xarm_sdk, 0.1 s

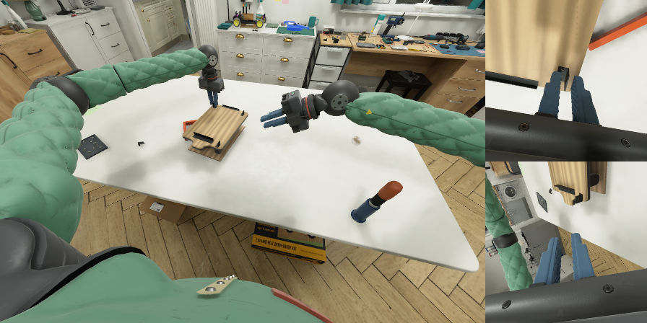R 605 59 243, 0 86 -50, -1 -50 -86, 15. L 880 354 107, 1 0 -100, 19 98 1, 15. Camera 139 20 589, 63 16 -76, 24 -97 0
right.set_servo_cartesian([604.8, 59.0, 242.6, -120.3, 0.5, -0.4])
right.set_gripper_position(114)
left.set_servo_cartesian([879.6, 354.0, 107.4, 179.6, 0.6, 169.1])
left.set_gripper_position(115)

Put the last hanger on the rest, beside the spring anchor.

right.set_servo_cartesian([603.8, 60.8, 242.7, -120.3, 0.5, -0.1])
left.set_servo_cartesian([879.0, 354.7, 113.6, 179.6, 0.6, 169.1])
left.set_gripper_position(100)
